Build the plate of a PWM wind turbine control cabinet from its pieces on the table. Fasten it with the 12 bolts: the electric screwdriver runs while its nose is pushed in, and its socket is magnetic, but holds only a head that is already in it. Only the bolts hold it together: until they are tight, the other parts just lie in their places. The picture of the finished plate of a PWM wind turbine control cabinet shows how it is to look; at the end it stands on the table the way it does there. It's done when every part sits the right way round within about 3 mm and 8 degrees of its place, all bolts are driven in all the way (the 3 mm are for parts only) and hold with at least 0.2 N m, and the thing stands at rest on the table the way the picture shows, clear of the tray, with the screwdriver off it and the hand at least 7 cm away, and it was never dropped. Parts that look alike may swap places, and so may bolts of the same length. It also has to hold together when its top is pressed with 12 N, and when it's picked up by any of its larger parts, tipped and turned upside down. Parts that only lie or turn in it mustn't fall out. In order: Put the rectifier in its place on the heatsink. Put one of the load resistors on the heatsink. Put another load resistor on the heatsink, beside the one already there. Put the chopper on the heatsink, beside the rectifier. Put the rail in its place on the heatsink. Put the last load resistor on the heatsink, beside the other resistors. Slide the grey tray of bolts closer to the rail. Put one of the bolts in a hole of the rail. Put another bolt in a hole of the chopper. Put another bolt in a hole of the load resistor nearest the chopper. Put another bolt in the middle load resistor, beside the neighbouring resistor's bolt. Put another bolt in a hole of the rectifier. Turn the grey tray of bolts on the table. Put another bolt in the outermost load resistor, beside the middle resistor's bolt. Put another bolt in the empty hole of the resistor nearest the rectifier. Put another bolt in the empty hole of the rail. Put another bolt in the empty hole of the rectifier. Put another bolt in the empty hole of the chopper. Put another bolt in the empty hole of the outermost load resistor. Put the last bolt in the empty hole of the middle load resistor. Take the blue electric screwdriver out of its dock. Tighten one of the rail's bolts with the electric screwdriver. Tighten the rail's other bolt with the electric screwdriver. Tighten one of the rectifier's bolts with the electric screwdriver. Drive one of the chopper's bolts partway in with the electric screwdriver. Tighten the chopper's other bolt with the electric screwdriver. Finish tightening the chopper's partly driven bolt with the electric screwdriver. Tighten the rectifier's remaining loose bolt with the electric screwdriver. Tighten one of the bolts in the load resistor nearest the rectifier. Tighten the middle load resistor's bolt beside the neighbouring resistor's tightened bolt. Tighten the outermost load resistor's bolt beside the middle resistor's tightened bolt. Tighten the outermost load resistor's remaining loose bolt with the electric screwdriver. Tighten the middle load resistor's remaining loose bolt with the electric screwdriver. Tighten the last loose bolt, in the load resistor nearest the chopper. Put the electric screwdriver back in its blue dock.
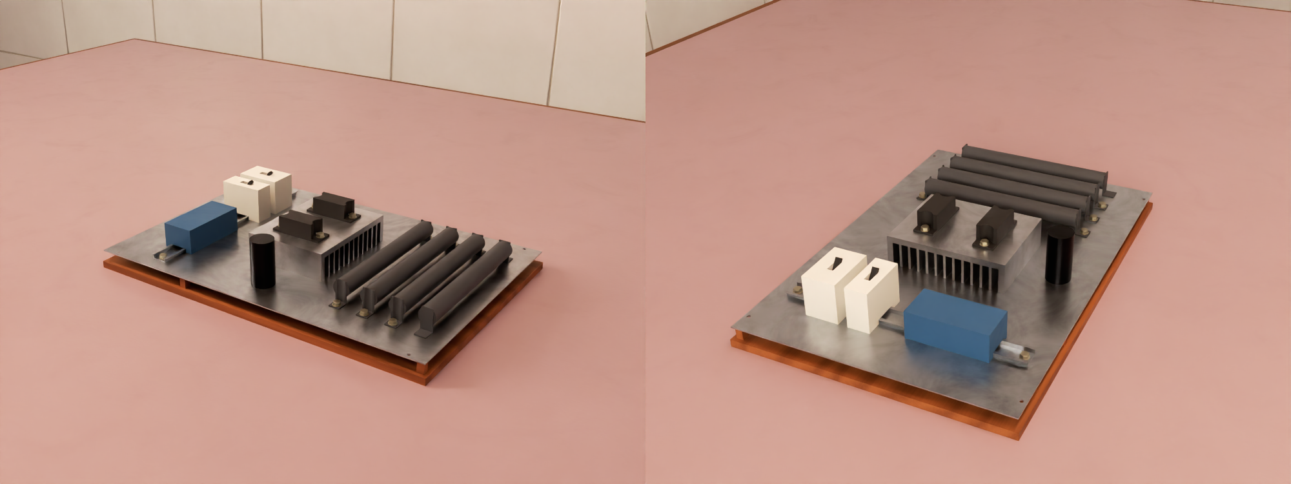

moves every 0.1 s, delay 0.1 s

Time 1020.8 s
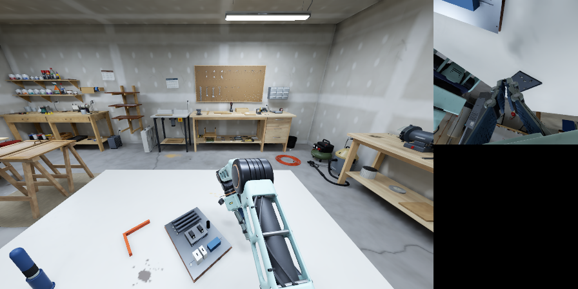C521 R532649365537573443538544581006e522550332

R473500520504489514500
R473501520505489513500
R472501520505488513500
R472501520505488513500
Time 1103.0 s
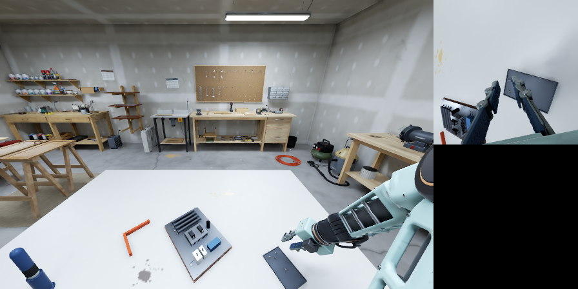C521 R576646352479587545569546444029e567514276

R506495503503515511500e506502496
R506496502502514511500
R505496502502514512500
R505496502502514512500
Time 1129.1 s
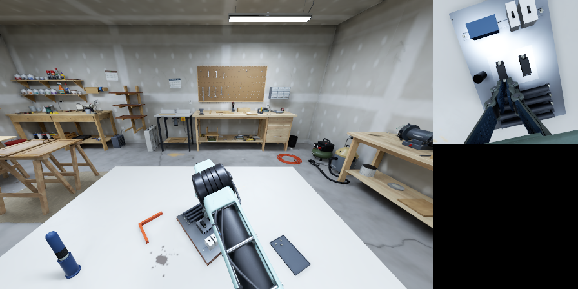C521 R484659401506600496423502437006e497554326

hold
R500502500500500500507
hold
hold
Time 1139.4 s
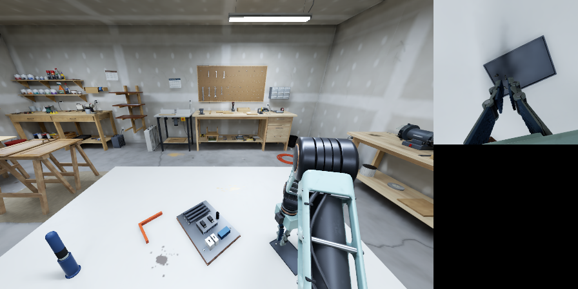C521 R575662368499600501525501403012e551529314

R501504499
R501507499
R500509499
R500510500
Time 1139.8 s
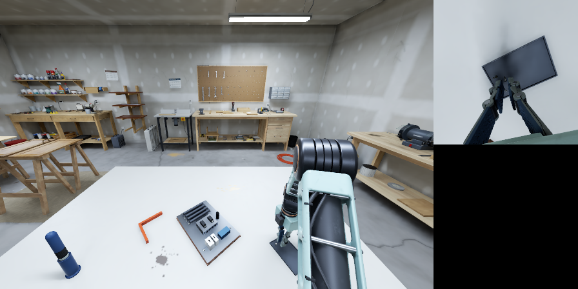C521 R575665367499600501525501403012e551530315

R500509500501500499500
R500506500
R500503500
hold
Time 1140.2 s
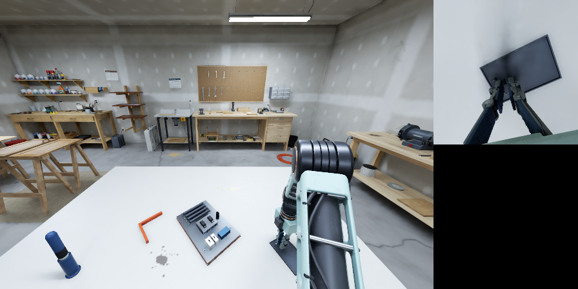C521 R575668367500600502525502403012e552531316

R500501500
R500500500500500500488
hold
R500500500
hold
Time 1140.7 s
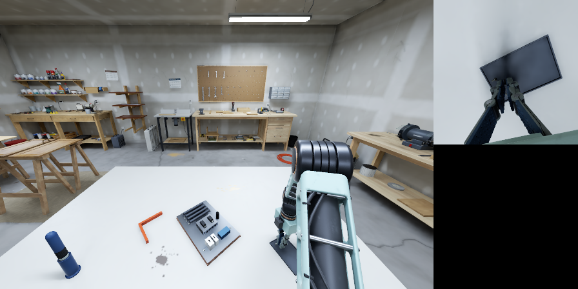C521 R575668367500600502525502403007e552531316

hold
hold
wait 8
R500499500
R500497500
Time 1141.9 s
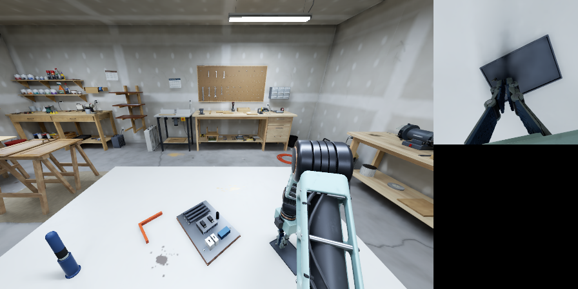C521 R575668367500600502525502403006e552531316

R500495500
R500495500500499500500
R500494500500498500500
R500495499500495500500
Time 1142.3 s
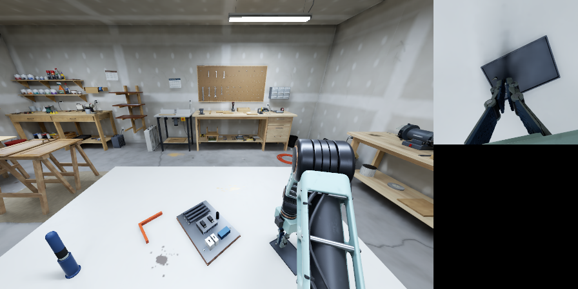C521 R575666367500600502527502404006e551530315

R500496499500492500500
R500498499500489501500
R501499499499486501500
R501499499500483500500
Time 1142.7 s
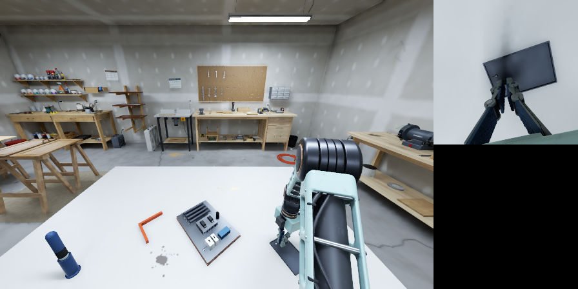C521 R576665367499600501542502409006e553529314

R501500499500482500500
R501500499500483500500
R501500499500482500500
R500500499500482500500e509499496
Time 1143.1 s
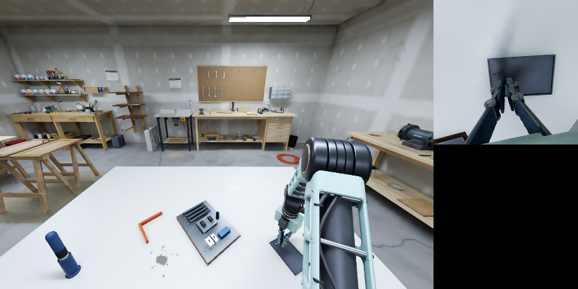C521 R576664366499600501566502425006e556529312

R501500499500482500500
R501500499500482500500
R500500499500482500500
R501500499500483500500
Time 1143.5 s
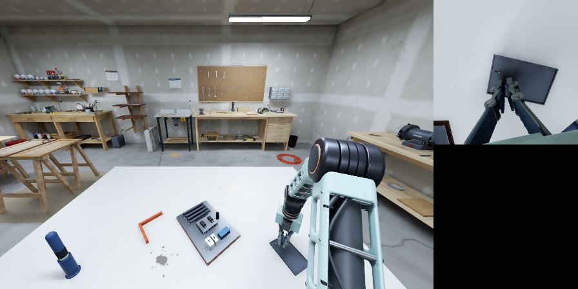C521 R577665366499600501584501446006e559529311

R501500499500483500500
R501500499500482500500
R500500499500482500500
R500500499500482500500
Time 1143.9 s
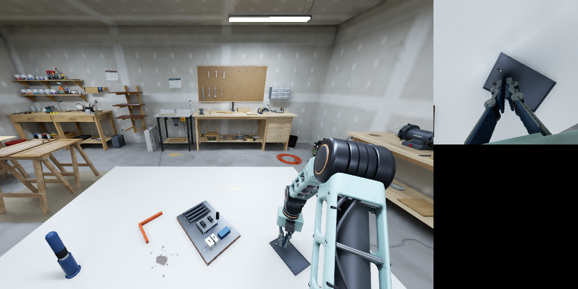C521 R577665365499600500595501467006e561529310

R501500499500482500500
R501500499500482500500
R501500498500483500500
R501500498500482500500
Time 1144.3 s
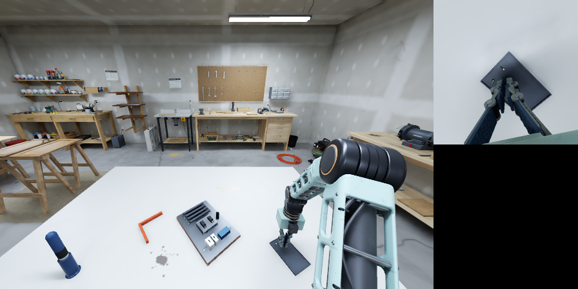C521 R577665365499600500600501494006e564529309

R501500499500482500500
R501500499499482500500
R500500499500482500500
R501500499500482500500
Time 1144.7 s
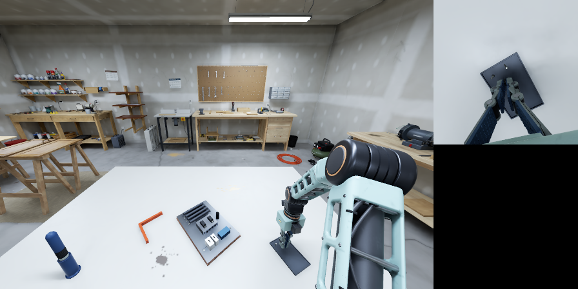C521 R578665364499600499598501522006e566530308

R501500499500483500500
R501500500500483500500
R501500500500482500500
R501500499500482500500
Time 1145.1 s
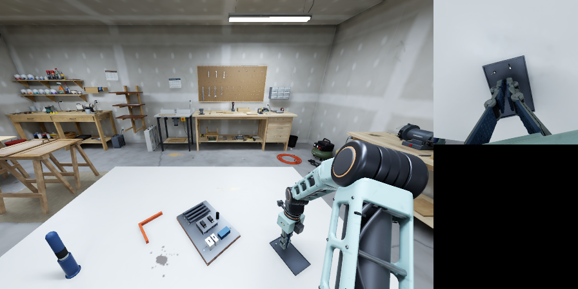C521 R578665364499600499588501548006e569530307

R501500499500483500500
R500501499500486500500
R500503499500490500500
R500505500500493501500
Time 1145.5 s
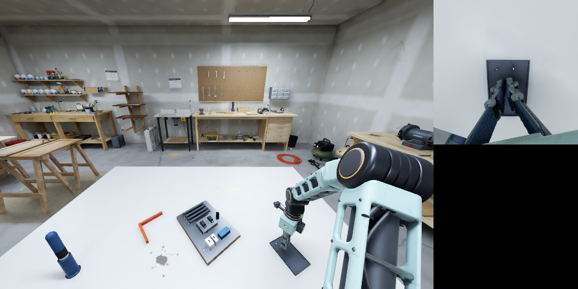C521 R579665364500600499574501567006e571530306

R500506500500496500500
R500506500
R500505500500500500500
R500504500
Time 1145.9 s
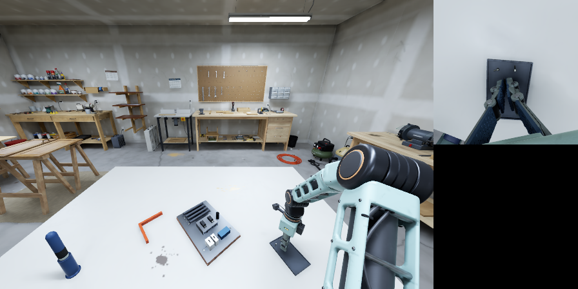C521 R579667364500600499571501571006e573532307

hold
R500501500
hold
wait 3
R500500500500500500514
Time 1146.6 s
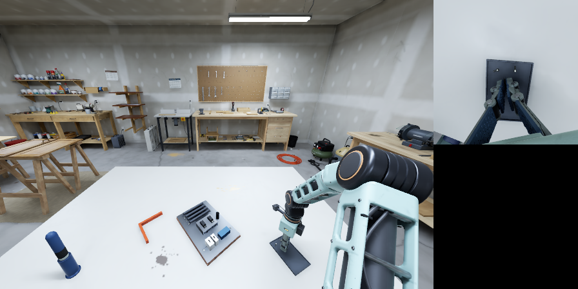C521 R579668364499600499571502571006e573533307

R500500500500500500506
hold
hold
hold
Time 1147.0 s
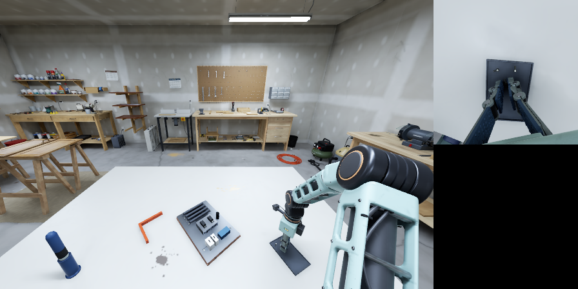C521 R579668364499600499571502571013e573533307

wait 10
R500499500
R499498500
R499497500
R500496500
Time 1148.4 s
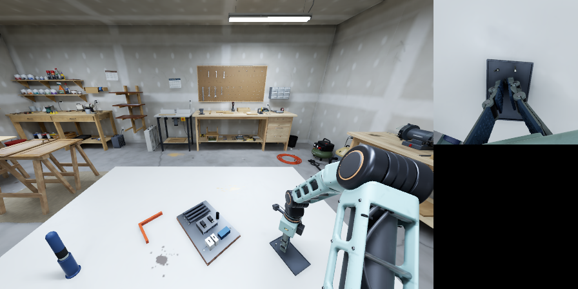C521 R579668364499600499571502570012e573532307

R501493500501502501500
R500490500501505501516
R500487499502508502500
R500485499503511503500
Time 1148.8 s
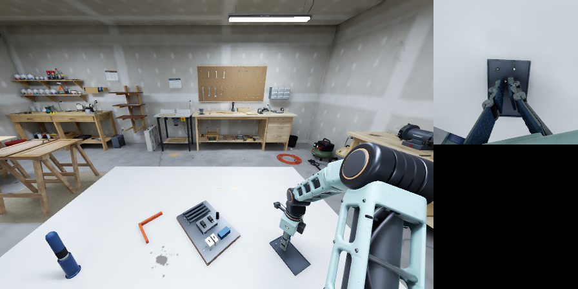C521 R579664364498600500575502567016e572531305

R501482499503513504500
R500481500504515505500
R500481500504517506500
R500483500504517506500
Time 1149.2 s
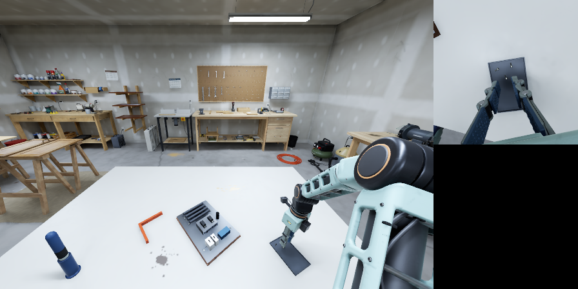C521 R579656363492599507587503549028e572526298

R500485500503517507500
R500487500503517507500
R501492500503516507500
R500495500503516507500e508499488
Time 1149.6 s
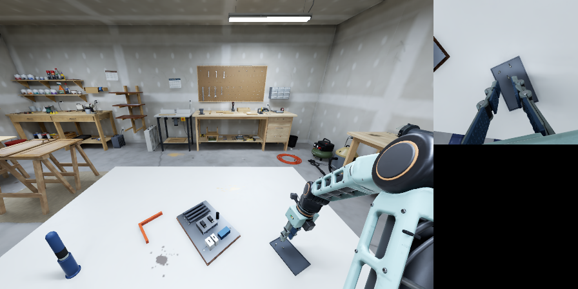C521 R579650363485598515596510525028e572522291

R500496500502516508500
R501497499502516508500
R500499499502516509500
R500499500502516509500
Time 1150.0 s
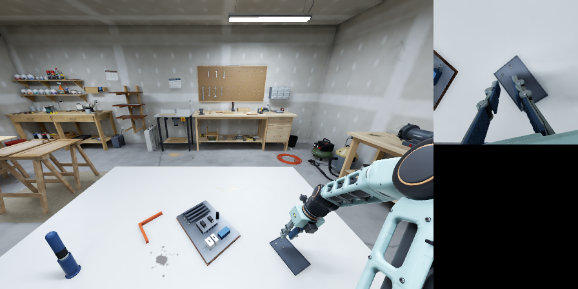C521 R579648363479595523598522502028e575521287

R501499500501516509500
R501499500501516509500
R500499500501516510500
R500499499500515510500
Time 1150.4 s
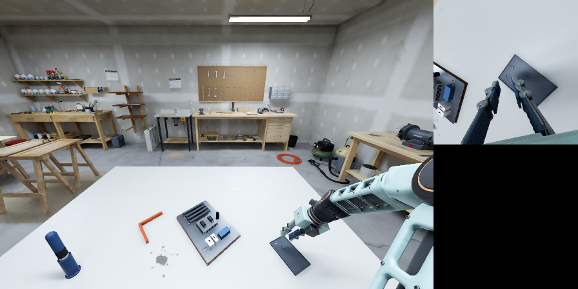C521 R579648363472591530591535478028e579522283

R500499500500515510500
R500499500500515510500
R501499500500515510500
R500499500500514511500
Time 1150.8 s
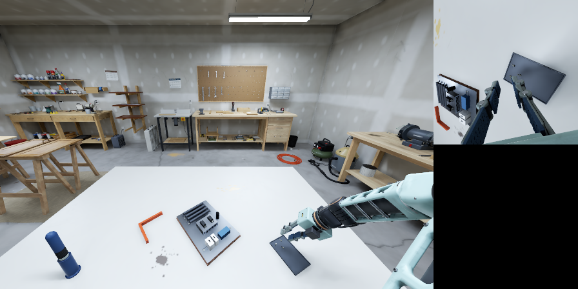C521 R579648362466587537577548458028e583523280

R500500499500514511500
R501500499499514512500
R500499500499514512500
R500499500499513512500
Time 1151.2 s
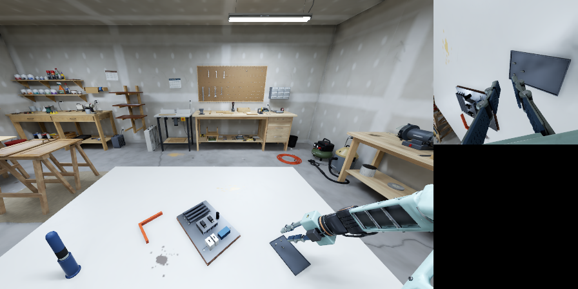C521 R579647362461581544557559443028e587525277

R500499499498513512500
R501499500498513513500
R500500500498513513500
R501499500498513513500
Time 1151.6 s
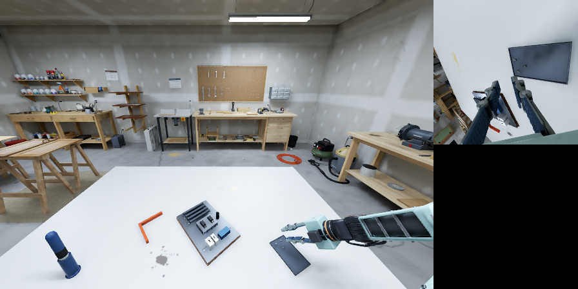C521 R579647362455573551528566430028e592529274

R500499499498512513500
R500500499498512513500
R501500500497512514500
R500500500497511514500
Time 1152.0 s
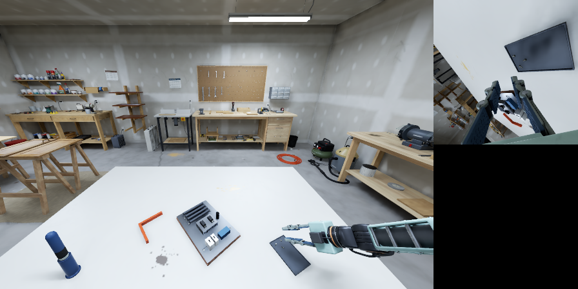C521 R579647362452567557505566425028e595531272

R500500500497511514500
R500501499497511515500
R501501499497510514500
R501501500496510514500
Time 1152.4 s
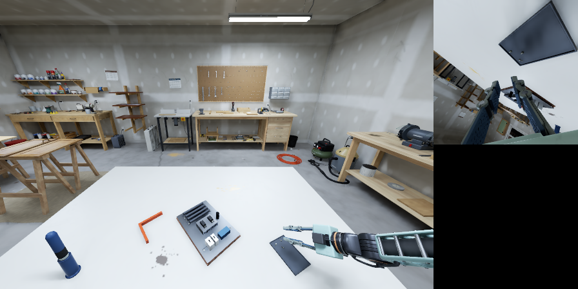C521 R579647362448559562478560423028e600535270

R500502500496509515500
R500503499496509515500
R501502499496509515500
R500503499496509516500
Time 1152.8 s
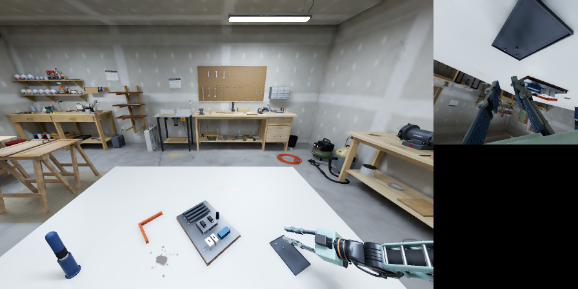C521 R579648362444551566454547425028e604539269

R501505500495508516500
R500507500495507516500
R500510500495507516500e514521498
R500514499495507515500
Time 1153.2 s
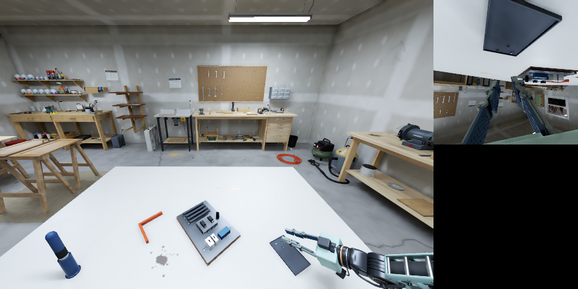C521 R579650361441542569436528428028e608546269

R500517499496506515500
R500520500496506515500
R500518500496505511500
R500516500497503508500
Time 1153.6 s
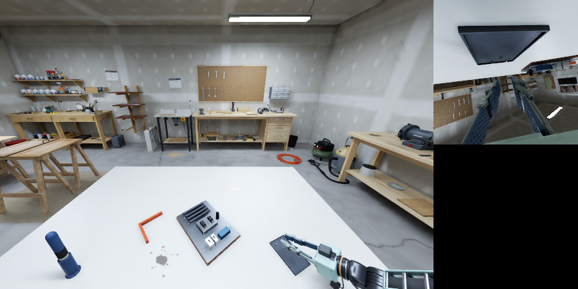C521 R580658361439533572425507434028e615558269

R500512500498502505500
R500509500499501503500
R500504500
hold
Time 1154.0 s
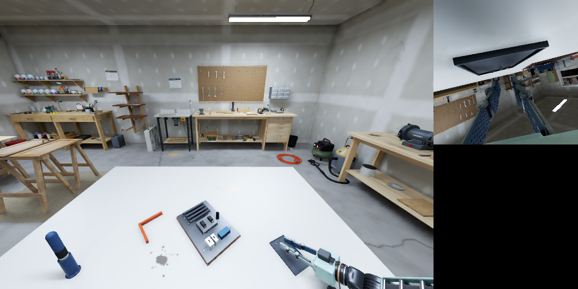C521 R580663361438530573424500435028e617564270

hold
hold
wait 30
R500500500500500500491
R500501499500499500500
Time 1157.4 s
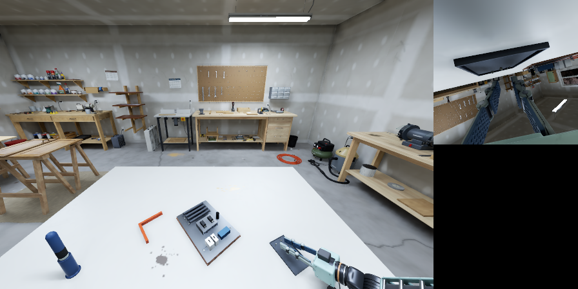C521 R580663361439531573424500435028e617565271

R501503499500497500484
R502505500500496500500
R502507500500496500500
R501508500500497500500
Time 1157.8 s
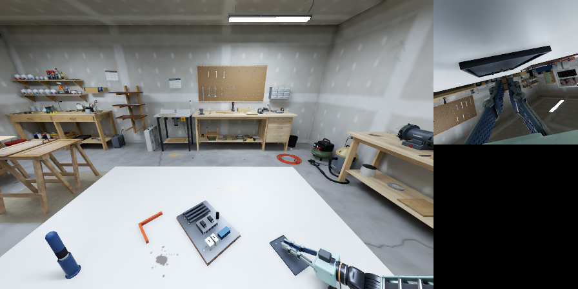C521 R580664361436531570426500433011e617566272

R500509500
R500508500
R500507500
R500506500
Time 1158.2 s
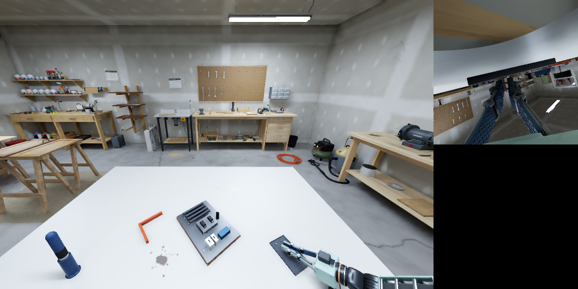C521 R580668361434531569428500431011e618569274

R500504500
hold
hold
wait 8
R501500501500500501500
